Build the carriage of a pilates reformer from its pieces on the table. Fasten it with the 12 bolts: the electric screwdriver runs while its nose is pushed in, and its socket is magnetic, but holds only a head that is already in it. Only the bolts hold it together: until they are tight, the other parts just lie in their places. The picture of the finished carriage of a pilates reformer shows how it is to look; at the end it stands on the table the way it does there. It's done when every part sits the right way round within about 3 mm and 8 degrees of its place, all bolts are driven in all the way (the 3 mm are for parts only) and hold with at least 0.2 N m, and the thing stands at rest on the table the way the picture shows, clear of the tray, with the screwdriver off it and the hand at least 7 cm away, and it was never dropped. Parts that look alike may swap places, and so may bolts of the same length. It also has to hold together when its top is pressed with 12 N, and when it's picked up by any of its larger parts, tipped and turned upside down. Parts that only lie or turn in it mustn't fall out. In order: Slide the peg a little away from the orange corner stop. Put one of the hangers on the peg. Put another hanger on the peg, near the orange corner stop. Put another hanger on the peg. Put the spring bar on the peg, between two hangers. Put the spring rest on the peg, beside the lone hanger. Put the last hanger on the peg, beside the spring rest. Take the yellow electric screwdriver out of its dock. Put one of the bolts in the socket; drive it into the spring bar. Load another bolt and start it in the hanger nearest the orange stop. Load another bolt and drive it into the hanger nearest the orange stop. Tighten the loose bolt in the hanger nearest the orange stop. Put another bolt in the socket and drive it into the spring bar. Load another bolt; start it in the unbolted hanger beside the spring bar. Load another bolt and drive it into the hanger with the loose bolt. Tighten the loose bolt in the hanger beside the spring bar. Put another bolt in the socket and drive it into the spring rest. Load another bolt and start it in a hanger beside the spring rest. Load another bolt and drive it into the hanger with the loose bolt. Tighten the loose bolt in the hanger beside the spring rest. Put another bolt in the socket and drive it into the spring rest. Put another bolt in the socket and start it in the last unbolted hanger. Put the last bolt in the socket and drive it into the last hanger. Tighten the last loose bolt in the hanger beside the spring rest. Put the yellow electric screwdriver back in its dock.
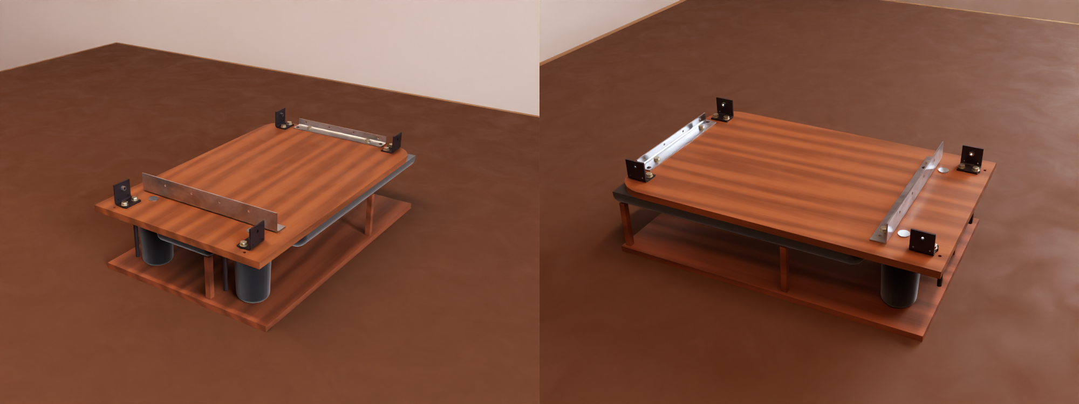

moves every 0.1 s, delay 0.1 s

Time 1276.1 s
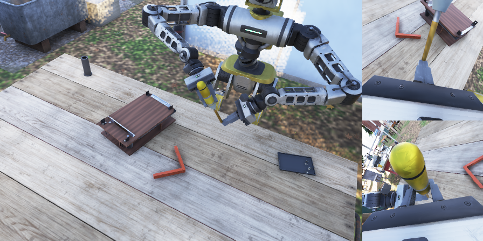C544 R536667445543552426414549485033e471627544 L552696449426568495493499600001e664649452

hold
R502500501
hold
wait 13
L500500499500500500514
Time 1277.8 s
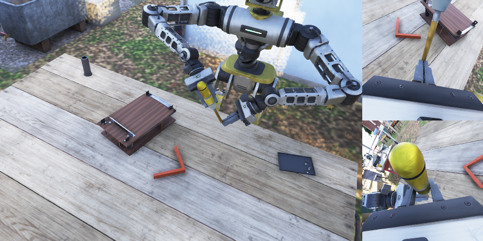C544 R536667445542552426414549485033e471627544 L552697449426567495493500600002e664649452

L500500499500500500507
hold
hold
hold
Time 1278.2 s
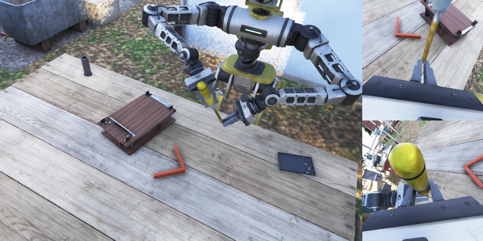C544 R536667445543552426414549485033e471627544 L552697449426567495493500600008e664649452

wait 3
L501499500
L504496501
L507493501
L507492500
R497500503500499502500 L511495499501499499500
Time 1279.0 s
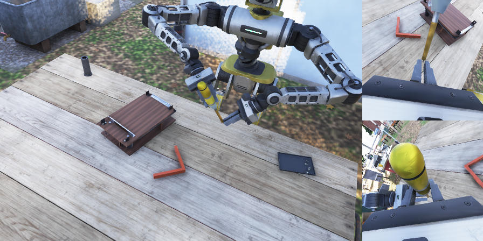C544 R537668445543552426415550485033e471627544 L554695449426567495493500600008e666648452

R491498509499496504500 L518502497503497497500
R483498517498493506500 L528506493506494494506
R475499525497490509500 L537508491509491490500
R470499531497487511500 L543509490511489488500e523487509
